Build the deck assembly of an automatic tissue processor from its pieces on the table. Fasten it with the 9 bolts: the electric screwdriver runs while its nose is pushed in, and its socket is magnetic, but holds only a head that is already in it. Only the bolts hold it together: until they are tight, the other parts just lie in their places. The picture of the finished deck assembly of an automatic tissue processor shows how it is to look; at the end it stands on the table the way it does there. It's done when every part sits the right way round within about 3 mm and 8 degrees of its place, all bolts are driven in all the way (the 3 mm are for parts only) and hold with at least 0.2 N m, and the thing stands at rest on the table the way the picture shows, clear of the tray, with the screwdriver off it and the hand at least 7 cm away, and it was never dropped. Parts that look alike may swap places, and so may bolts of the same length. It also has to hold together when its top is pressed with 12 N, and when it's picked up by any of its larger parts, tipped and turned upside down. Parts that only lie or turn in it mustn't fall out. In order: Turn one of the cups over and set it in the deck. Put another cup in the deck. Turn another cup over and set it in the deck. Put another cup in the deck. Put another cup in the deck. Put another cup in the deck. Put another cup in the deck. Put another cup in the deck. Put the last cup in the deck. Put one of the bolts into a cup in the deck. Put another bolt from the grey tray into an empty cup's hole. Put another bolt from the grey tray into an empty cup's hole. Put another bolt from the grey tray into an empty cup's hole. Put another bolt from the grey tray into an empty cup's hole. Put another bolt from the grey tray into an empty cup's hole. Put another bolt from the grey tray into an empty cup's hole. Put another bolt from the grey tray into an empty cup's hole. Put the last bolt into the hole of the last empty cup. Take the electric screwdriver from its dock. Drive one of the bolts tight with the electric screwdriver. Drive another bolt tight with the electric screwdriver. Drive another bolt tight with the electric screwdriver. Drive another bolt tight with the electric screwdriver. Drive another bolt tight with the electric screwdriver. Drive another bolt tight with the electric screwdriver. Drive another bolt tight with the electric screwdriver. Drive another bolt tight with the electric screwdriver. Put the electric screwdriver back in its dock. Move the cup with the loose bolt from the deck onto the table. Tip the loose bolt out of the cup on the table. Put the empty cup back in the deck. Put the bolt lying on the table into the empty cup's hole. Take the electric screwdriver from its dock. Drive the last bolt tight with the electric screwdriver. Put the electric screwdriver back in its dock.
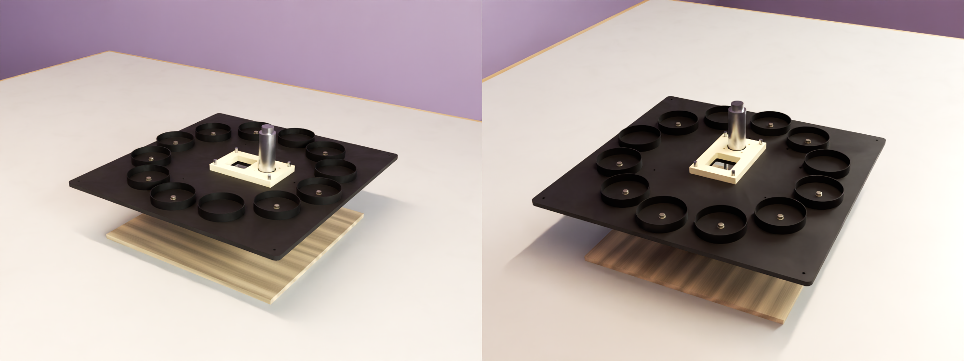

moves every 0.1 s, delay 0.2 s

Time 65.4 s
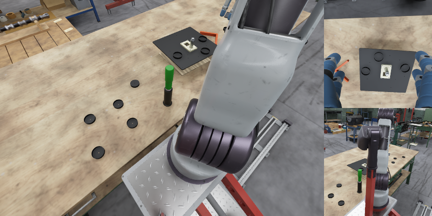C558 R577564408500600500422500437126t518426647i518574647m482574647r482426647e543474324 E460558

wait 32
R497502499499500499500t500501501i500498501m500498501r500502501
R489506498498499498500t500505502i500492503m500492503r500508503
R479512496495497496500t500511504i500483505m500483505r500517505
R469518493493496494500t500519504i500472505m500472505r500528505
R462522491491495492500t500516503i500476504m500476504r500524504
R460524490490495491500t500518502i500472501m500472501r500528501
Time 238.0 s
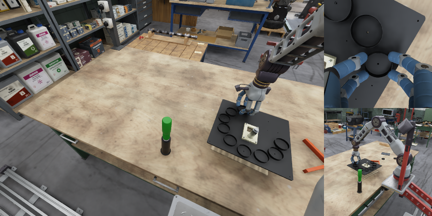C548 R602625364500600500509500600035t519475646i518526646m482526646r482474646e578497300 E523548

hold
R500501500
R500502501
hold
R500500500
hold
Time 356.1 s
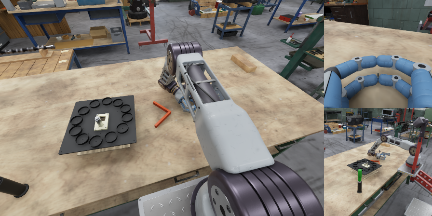C548 R550648380568525431429500430000t518492630i518505630m482508631r482492631e519561362 E484548

Ri500507501m500506500r500494500
Rm500506501r500494501
hold
Rm500503501r500497501
hold
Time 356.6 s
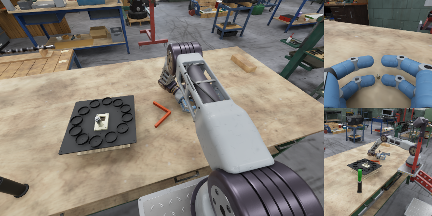C548 R550648380568525431429500430011t518486631i518513631m482514630r482486630e519561362 E484548

Rm500502500r500498500
hold
Rm500501500r500499500
hold
hold
Rm500499500
Rr500501500
hold
Rr500501501
hold
hold
Rm500499500r500501500
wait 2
R501500499501500501500m500498500r500501500
hold
R501500499501500501500
Rm500500501
Rm500501500
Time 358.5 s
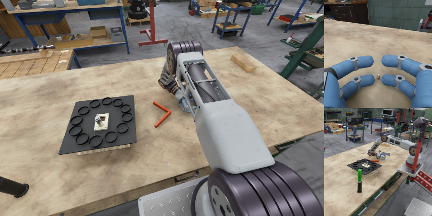C548 R550648380568527431429500430012t518486631i518514631m482513631r482486631e519560362 E484548

hold
hold
Rr500500499
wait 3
R500500500501500501500
hold
R500500500501500501500
hold
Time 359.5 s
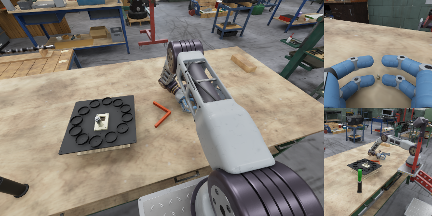C548 R550648380567528432429500430012t518486631i518514631m482514630r482486630e519559362 E484548

Rr500500501
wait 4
Rr500499500
Rt500503500i500497500m500497500r500503500
Rt500505500i500495500m500495500r500505500
Rt500505500
Rt500504500i500495500m500495500r500505500
Rt500504500i500495500m500495500r500506500
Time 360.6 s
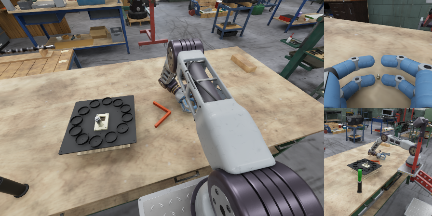C548 R550648380567529432429500430007t518488631i518512631m482512631r482488631e519558362 E484548

Rt500504500i500495500m500495500
Rt500500499i500499499m500499499r500502499
Rt500501498i500497497m500496497r500505496
Rt500504497i500493496m500493496r500508495
Rt500505497i500492496m500492496
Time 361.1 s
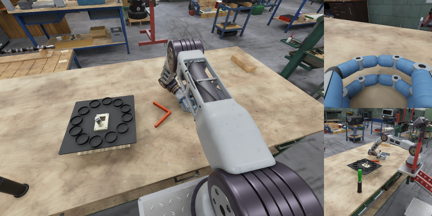C548 R550648380567529432429500430000t518493631i518507631m482507631r482493632e519558362 E484548

Rt500505497i500492496m500492496r500508496
Rt500505497i500492496m500491496
Rt500505498i500493497m500493497
Rt500504498i500495497m500494497r500506497
Rt500503498i500495497m500495497r500505497
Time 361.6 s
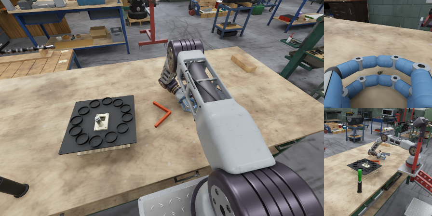C548 R550648380567529432429500430000t518494630i518505630m482506630r482495630e519558362 E484548

Ri500496497
Ri500496498m500496498r500504498
Rt501503499
hold
Rt500502499i500496498
Rm500496498
hold
Ri500497498m500497498r500503498
Rt500500499i500500499m500500499r500500499
Rt500495500i500505500m500505500r500495500
Rt500493500i500508500m500507500r500492500
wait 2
Rr500497500
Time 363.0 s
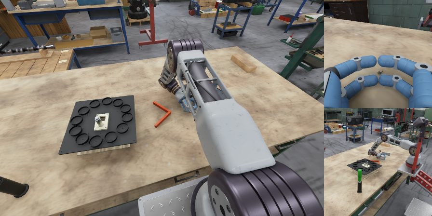C548 R550648380567529432429500430004t518489631i518509630m482510630r482491630e519558362 E484548

hold
Rm500501500r500498500
hold
Rr500500501
Rr500501500
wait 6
Rr500501500
hold
hold
hold
hold
Rr500500501
hold
hold
R500498500
R500493499501502502500
R501491499505506505500
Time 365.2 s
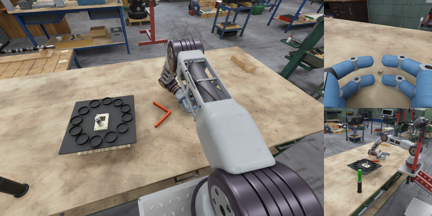C548 R550648380567529432429500430012t518486631i518514630m482514630r482486631e519558362 E484548

R503493498510511508500r500500499
R504496498514514511500t500501500i500499500m500499500r500501499
R503498498516516512500
R503499498517517512500
R503500497518517511500t500503498i500496498m500496498r500504498
